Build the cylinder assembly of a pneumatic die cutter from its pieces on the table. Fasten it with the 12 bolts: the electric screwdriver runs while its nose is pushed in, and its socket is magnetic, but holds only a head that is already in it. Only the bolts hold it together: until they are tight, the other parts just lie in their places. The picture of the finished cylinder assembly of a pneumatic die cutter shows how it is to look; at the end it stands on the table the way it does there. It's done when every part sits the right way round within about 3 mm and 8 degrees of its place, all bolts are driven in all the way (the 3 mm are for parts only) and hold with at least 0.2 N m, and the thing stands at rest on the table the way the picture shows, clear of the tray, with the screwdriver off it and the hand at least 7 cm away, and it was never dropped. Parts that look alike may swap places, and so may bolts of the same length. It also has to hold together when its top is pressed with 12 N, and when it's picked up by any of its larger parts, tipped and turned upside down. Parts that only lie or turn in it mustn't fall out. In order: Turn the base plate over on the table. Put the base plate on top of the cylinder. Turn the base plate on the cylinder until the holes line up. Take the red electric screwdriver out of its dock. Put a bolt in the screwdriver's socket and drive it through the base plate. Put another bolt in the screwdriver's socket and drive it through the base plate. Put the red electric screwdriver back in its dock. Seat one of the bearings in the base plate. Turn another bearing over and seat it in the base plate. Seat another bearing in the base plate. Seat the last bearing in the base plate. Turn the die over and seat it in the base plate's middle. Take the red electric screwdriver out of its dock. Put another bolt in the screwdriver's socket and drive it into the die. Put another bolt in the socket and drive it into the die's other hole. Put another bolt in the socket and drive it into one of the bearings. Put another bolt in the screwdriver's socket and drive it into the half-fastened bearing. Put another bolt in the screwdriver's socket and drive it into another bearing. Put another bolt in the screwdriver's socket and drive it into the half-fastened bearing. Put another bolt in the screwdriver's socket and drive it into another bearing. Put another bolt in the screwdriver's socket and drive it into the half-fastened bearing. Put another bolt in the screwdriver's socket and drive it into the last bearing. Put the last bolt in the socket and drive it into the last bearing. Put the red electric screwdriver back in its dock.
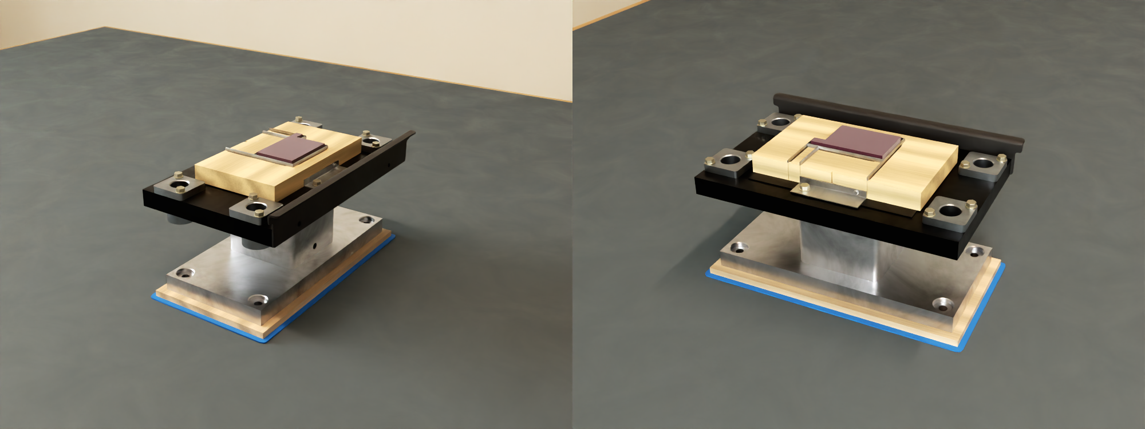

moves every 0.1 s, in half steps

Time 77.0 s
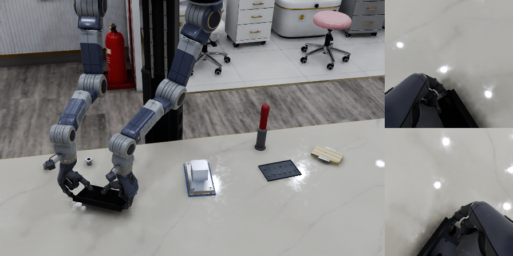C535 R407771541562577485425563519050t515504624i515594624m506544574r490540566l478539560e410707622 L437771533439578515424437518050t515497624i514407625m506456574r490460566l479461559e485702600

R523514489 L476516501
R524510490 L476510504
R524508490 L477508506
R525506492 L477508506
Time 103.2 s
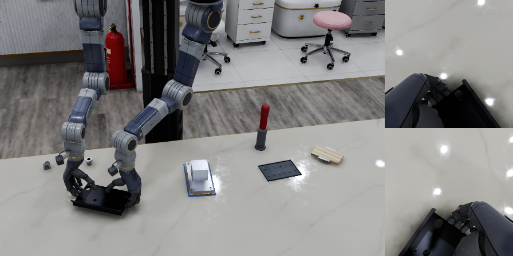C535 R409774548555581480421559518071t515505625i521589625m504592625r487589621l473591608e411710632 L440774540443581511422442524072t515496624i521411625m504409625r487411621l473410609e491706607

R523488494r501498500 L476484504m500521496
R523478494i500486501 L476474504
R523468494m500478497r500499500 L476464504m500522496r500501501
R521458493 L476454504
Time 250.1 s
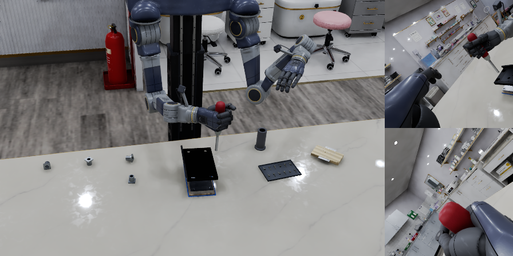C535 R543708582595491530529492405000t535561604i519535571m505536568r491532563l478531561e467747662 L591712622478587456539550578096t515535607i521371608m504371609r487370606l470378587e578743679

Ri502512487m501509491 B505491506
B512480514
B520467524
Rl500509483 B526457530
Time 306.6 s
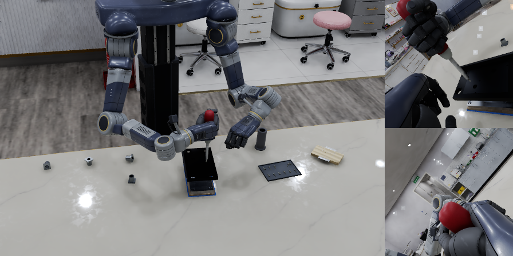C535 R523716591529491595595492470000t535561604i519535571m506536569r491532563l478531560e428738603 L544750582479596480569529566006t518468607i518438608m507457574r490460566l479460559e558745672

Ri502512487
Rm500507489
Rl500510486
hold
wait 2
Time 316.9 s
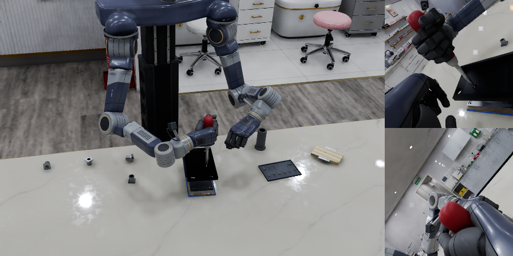C535 R523722590529489595595490470000t535562604i520535571m506536569r491532563l478531560e429739605 L544750582479596480569529566006t518468607i518438608m507457574r490460566l479460559e558745672

hold
Rl501510486
Rm499508490
hold
Rl500510486
Ri501512487
hold
Rm500508490
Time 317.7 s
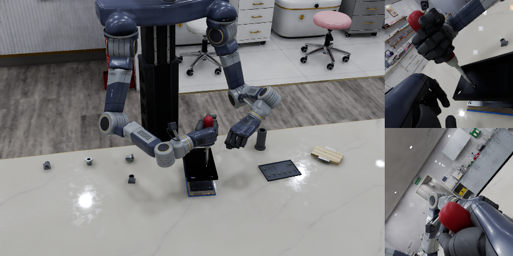C535 R523722590529489595595490470000t535562604i519535571m505536569r491532563l478531561e429739605 L544750582479596480569529566006t518468607i518438608m507457574r490460566l479461559e558745672

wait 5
Rm501508490
hold
hold
Rl499509486
hold
hold
hold
Rm500508490
Rl500510486
hold
Ri502511486
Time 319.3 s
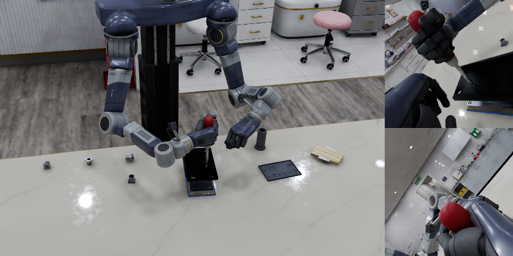C535 R523722590529489595595490470000t535562604i520535571m506536569r491532563l478531560e429739605 L544750582479596480569529566006t518468607i518438608m507457574r490460566l479460559e558745672

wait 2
Rl500510486
hold
R497500503
R499502504r498509492
R499502504
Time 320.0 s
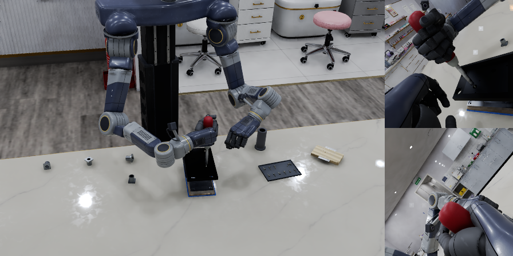C535 R523722590529489595595490470000t535562604i520535571m506536569r491532563l478531560e429739605 L544750582479596480569529566006t518468607i518438608m507457574r490460566l479461559e558745672

R499502504m499507489
R499502504
R499502504r499509492
Rm500508490
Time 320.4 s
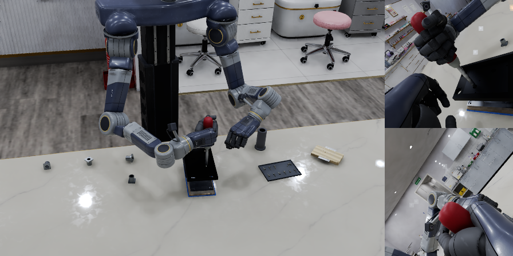C535 R523723591529489595595490470000t535562604i520535571m505535568r490532563l478531560e429740606 L544750582479596480569529566006t518468607i518438608m507457574r490460566l479460559e558745672

Ri502512487
R500498503r500509492
R500498506
R497498506l501510486
R496498504
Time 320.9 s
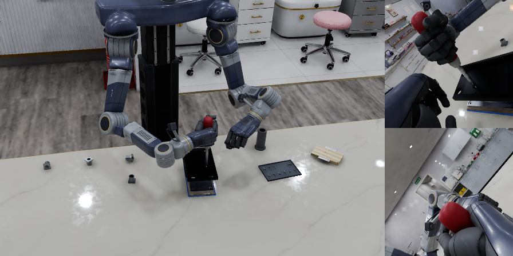C535 R523723591529490595595490470000t535562604i520535571m505535568r491532563l478531560e429740606 L544750582479596480569529566006t518468607i518438608m507457574r490460566l479460559e558745672

R496498501m500508491
R496498499l500510486
R497500497
R500500497
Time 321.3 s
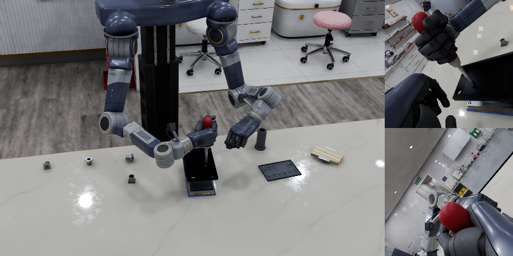C535 R522723591529489595595490470000t535562604i520535571m505536568r491532563l478531561e429740606 L544750582479596480569529566006t518468607i518438608m507457574r490460566l479460559e558745672

R501500499
R503500500
R503500503
R501500504500500500500
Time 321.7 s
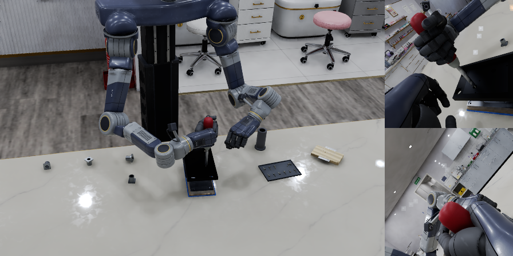C535 R523723591530490595595491469000t535562604i520535571m505536568r491532563l478531561e429739605 L543750582479596480569529566006t518468607i518438608m507457574r490460566l479460559e558745672

hold
hold
R499500504i501511486
R496500504
hold
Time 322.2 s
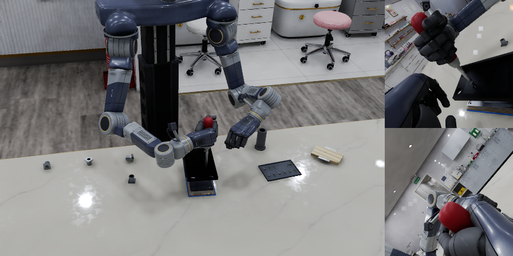C535 R523723591530490595595490470000t535562604i519535571m505536568r491532563l478531561e429740606 L544750582479596480569529566006t518468607i518438608m507457574r490460566l479460559e558745672

R499500501l499509486
Rm501508491
R500502500
hold
Rr499509491
Rm500508491l500510486
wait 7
Rm499508491
Rl500510486
hold
Rm500508490
Ri502512487
Rr499510492
hold
hold
Rm500507489
hold
hold
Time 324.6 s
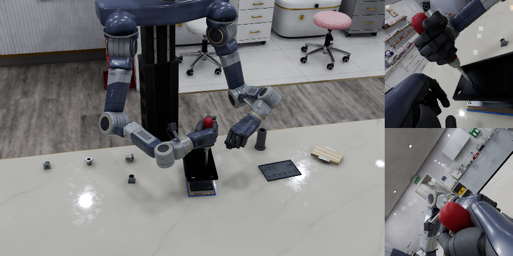C535 R523723591530490595595491470000t535562604i520535571m505536568r491532564l478531560e429740605 L544750582479596480569529566006t518468607i518438608m507457574r490460566l479460559e558745672

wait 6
Rm501508490
Rr499509491
hold
hold
hold
hold
Rm500508491
hold
hold
hold
hold
Rm499508491
hold
Ri501511486
hold
hold
hold
Rm500508490l501510486
hold
hold
hold
Rm501507490l500510486
Rr499510492
hold
hold
Rm500508490
hold
hold
hold
hold
hold
Ri502512487l499510487
hold
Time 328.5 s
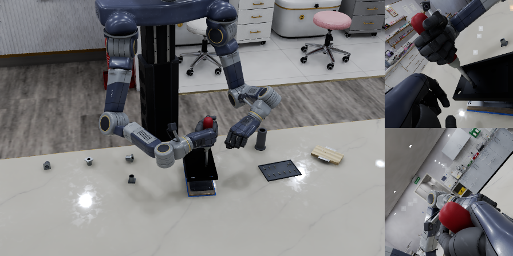C535 R523723591530490595595491470000t535562604i520535571m506536569r491532564l478531561e429740605 L544750582479596480569529566006t518468607i518438608m507457574r490460566l479460559e558745672

hold
R500500503r499509491
R500496503
R499494501
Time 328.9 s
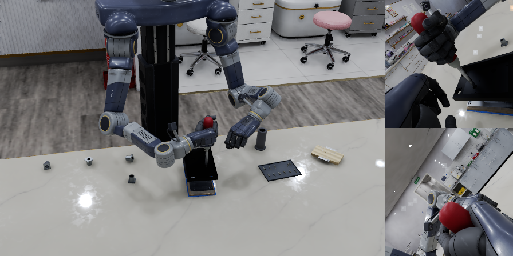C535 R523723591530490595595491470000t535562604i520535571m506536568r491532563l478531561e429740605 L543750582479596480569529566006t518468607i518438608m507457574r490460566l479460559e558745672

R499490501
R497490503 L499498504
R499492504
Rm499508490
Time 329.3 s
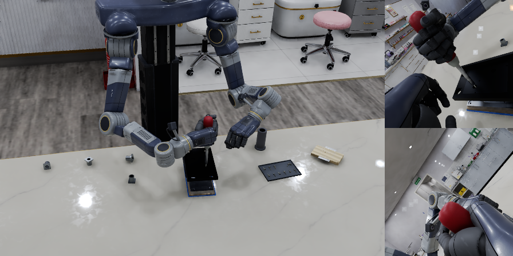C535 R523722591530489595595491469000t535562604i520535571m506536568r491532563l478531561e429740606 L544750582479596480569529566006t518468607i518438608m507457574r490460566l479460559e558745672

Rl500510486
R499498501
hold
Rm500508490
hold
Ri501511486
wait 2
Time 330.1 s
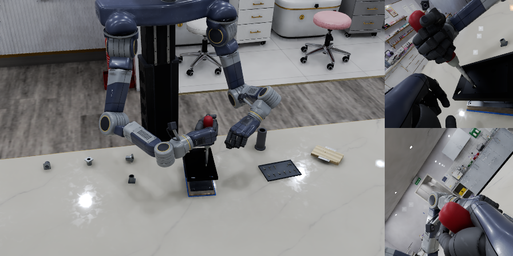C535 R523722591529489595595491469000t535562604i519535571m506536568r491532563l478531561e429740606 L543750582479596480569529566006t518468607i518438608m507457574r490460566l479460559e558745672

hold
Rm501508490
hold
hold
hold
hold
Rm500508490
hold
hold
Ri502511486
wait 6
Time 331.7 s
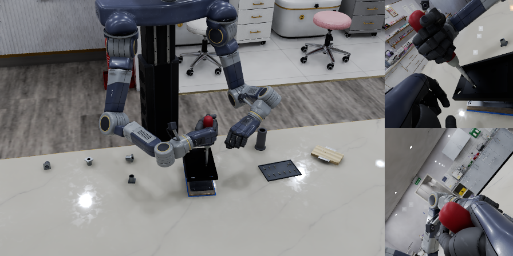C535 R523722591529489595595491469000t535562604i520535571m506536568r491532563l478531561e429740606 L543750582479596480569529566006t518468607i518438608m507457574r490460566l479461559e558745672

Rm500508491
hold
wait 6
Rl500509485
hold
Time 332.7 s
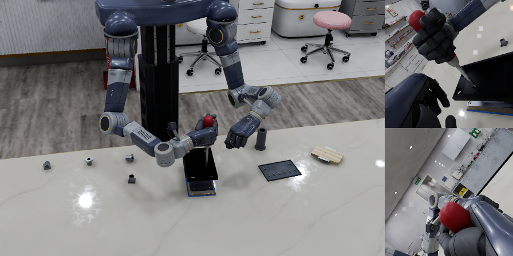C535 R523722591529489595595491469000t535562604i520535571m506536569r491532563l478531560e429740606 L543750582479596480569529566006t518468607i518438608m507457574r490460566l479461559e558745672

hold
Ri502512487l500510486
hold
hold
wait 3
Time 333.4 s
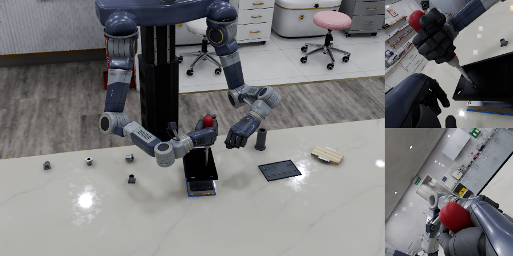C535 R523722591529489595595491469000t535562604i520535571m506536569r491532563l478531560e429740606 L543750582479596480569529566006t518468607i518438608m507457574r490460566l479460559e558745672

Rr500510492
hold
Ri501512487
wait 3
Rm500508490r499509492
hold
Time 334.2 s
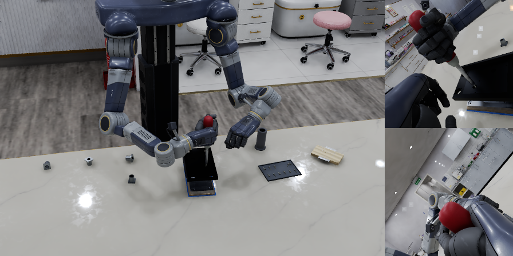C535 R523722591529489595595491469000t535562604i519535571m505536569r491532563l478531560e429740606 L543750582479596480569529566006t518468607i518438608m507457574r490460566l479460559e558745672

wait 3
Rl500510487
Rr499509492
hold
hold
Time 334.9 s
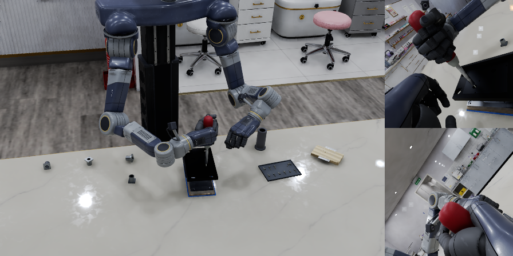C535 R523722591529489595595491469000t535562604i519535571m505536569r491532564l478531560e429740606 L543750582479596480569529566006t518468607i518438608m507457574r490460566l479460559e558745672

hold
R499498501i502511486
R499500501
R499500501
R499502501
R499502501
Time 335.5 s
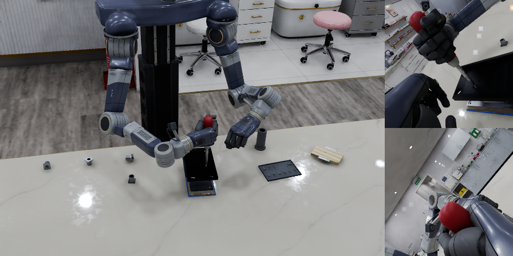C535 R523722591530489595595491469000t535562604i520535571m505536569r491532564l478531560e429740606 L543750582479596480569529566006t518468607i518438608m507457574r490460566l479460559e558745672

R499502501
hold
R501498501
Rm500507489r499509491e497494492
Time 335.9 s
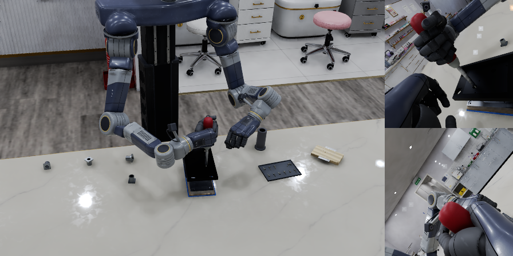C535 R523723591529489595595491469000t535562604i520535571m505536569r491532564l478531560e429740606 L543750582479596480569529566006t518468607i518438608m507457574r490460566l479461559e558745672

R500498506
hold
R497500506
R494500503
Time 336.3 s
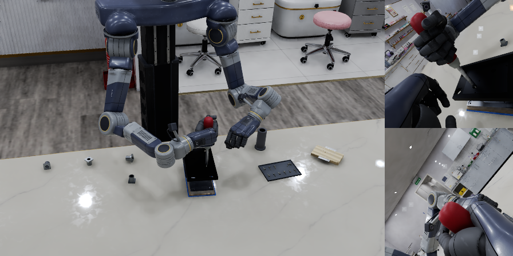C535 R523723591529489595595491469000t535562604i520535571m505535568r491532563l478531560e429739605 L543750582479596480569529566006t518468607i518438608m507457574r490460566l479460559e558745672

R494498500
R496498499m500508490
R499498499
R501498499
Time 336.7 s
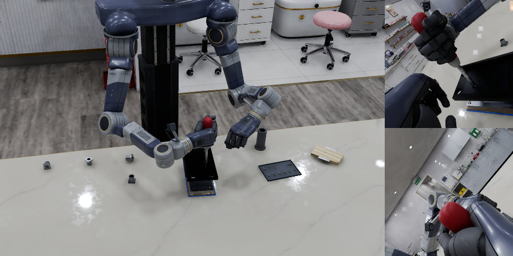C535 R522723591530489595595491469000t535562604i520535571m505535568r491532563l478531560e429739605 L543750582479596480569529566006t518468607i518438608m507457574r490460566l479461559e558745672

R503500500m500508491
R503500503
R504500504
R501500504
